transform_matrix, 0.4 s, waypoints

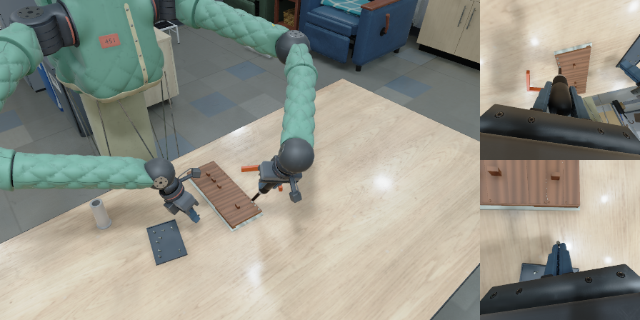R 739 -113 828, 20 31 -93, 97 10 24, 2. L 848 88 927, -50 2 -87, -45 -87 23, 32. Base. Camera 1422 -450 1693, -61 46 -65, 62 78 -2
right matrix: -0.170 0.965 0.199 0.739 0.944 0.102 0.314 -0.113 0.282 0.241 -0.928 0.828; gripper: 0.002
left matrix: 0.745 -0.446 -0.496 0.848 -0.501 -0.865 0.025 0.088 -0.440 0.230 -0.868 0.927; gripper: 0.032
base: 0.000 0.000 0.000

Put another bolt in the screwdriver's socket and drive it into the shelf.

right matrix: 0.244 0.959 0.147 0.728 0.870 -0.283 0.403 -0.073 0.428 0.029 -0.903 0.832; gripper: 0.000
left matrix: 0.744 -0.445 -0.498 0.849 -0.501 -0.865 0.026 0.086 -0.442 0.230 -0.867 0.930; gripper: 0.000
